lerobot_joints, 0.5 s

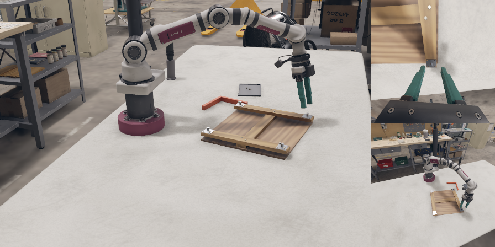R joints -21 65 47 -32 70 27, 573 168 838, 22 -11 -97, 34 94 -3, 41. Camera 624 -1317 1419, -30 86 -41, 95 31 -4
{"j1.pos": -20.7, "j2.pos": 65.0, "j3.pos": 46.6, "j4.pos": -31.9, "j5.pos": 69.9, "j6.pos": 26.8, "grip.pos": 51}

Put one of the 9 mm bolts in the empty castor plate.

{"j1.pos": -29.3, "j2.pos": 63.7, "j3.pos": 47.9, "j4.pos": -40.2, "j5.pos": 74.6, "j6.pos": 7.4, "grip.pos": 42}
